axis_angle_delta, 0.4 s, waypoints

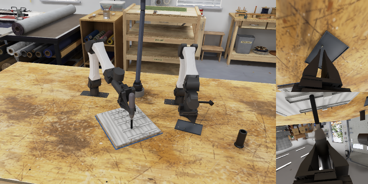R 417 41 139, 69 66 -29, -69 72 0, 31. L 299 382 33, 0 0 -100, 98 18 0, 10. Camera 1373 222 798, -86 -14 -49, -17 99 2

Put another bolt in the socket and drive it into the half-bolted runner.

right position: 0.0 0.0 0.0; rotation: 0.79 -0.47 -0.40 0.4; gripper: 2.7
left position: -0.1 0.0 -0.7; gripper: 1.0
